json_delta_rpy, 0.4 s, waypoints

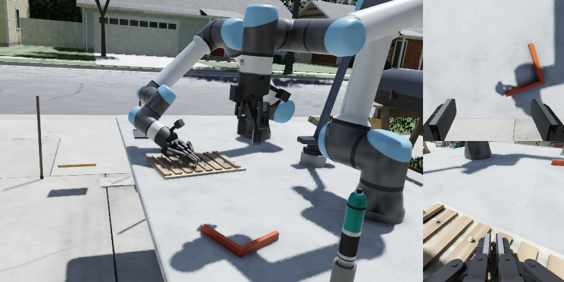R 512 20 45, -60 70 -38, 76 65 -2, 6. L 480 399 230, 0 0 -100, -1 100 0, 85. Camera 846 1185 443, -31 -91 -26, -95 31 7

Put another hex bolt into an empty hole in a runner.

{"right": {"position": {"x": -0.2, "y": -0.1, "z": -3.0}, "grip": 0.00}, "left": {"position": {"x": -0.3, "y": 0.0, "z": 0.4}}}
